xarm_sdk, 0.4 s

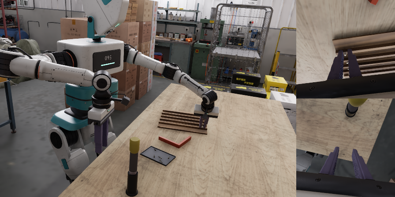R 420 -331 177, 0 0 -100, 34 -94 0, 38. L 564 373 46, -20 46 -87, -92 -40 0, 13. Base. Camera 982 -924 678, -50 80 -35, 83 55 7
right.set_servo_cartesian([420.1, -331.4, 177.4, 179.9, 0.3, 20.0])
right.set_gripper_position(251)
left.set_servo_cartesian([564.4, 372.9, 46.4, -179.9, 30.1, -66.5])
left.set_gripper_position(85)
base.move(0.0, 0.0, 0.0)

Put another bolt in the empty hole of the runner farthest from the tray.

right.set_servo_cartesian([420.0, -331.3, 177.4, 179.9, 0.3, 20.0])
left.set_servo_cartesian([562.3, 326.3, 66.8, -177.8, 22.6, -61.6])
